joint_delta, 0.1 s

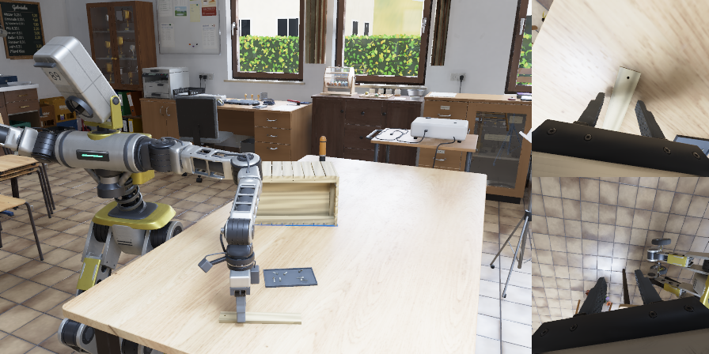R joints 125 50 -102 95 -66 103 126, 430 -251 296, -1 1 -100, -99 -16 1, 50. L joints 83 81 -97 72 -87 76 -83, 386 581 29, 0 0 -100, -96 -29 0, 54. Torso joints 322. Base. Camera 1299 898 662, -92 -26 -29, -27 96 0

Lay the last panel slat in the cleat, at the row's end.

L485492496495504482467500
